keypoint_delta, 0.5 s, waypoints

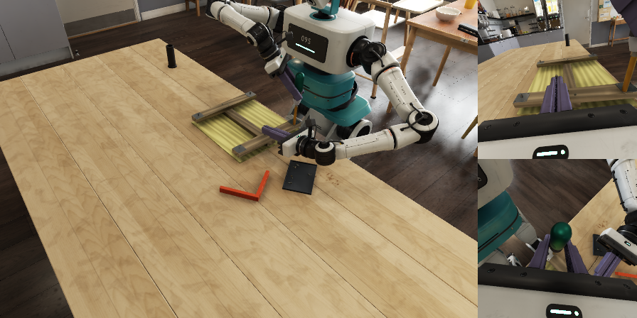R 215 660 1128, 60 78 -18, -29 0 -96, 32. L 95 750 1032, -65 18 74, 75 1 66, 2. Base. Camera 839, 0 65 76, 100 1 0

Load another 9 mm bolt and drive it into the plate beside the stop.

R500506501490501470509502531 L500500500496500496503500502 B500500500
